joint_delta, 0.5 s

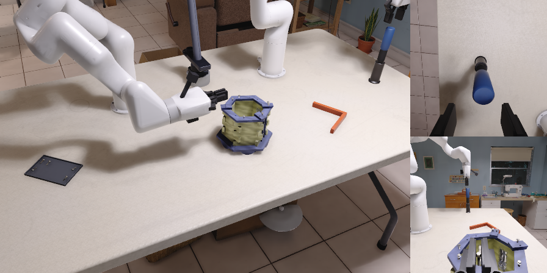R joints 105 -46 -108 145 66 58 -152, 412 -107 948, 1 100 7, 100 -1 0, 6. L joints -5 -11 -48 115 -8 72 -44, 305 698 1045, 0 0 -100, 10 -99 0, 56. Camera 1307 -566 1572, -72 33 -62, 42 91 0

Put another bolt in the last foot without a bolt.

R519482477495494488487494
